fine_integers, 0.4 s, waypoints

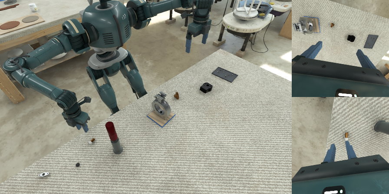R 405 -428 106, -1 0 -100, 87 48 -1, 32. L 525 213 348, 0 0 -100, 0 100 0, 110. Base. Camera 1007 -465 836, -56 40 -73, 63 78 -5
40521,-42824,10624,-15910,-27011,32,3200,52516,21339,34828,-6,31411,48,11000,0,0,0

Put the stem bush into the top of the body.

40859,-44198,9642,-18424,-25379,55,3200,52508,21333,34830,-4,31412,52,11000,-1,0,0
